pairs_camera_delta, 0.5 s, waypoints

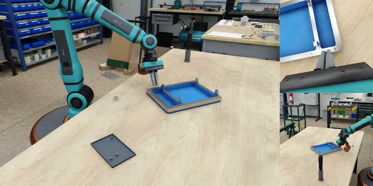R 85 -51 1171, 16 99 4, -92 17 -35, 6. Base. Camera 518, 0 -90 -44

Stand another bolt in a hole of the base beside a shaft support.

position x=+1 y=+3 z=+2 grip=-6
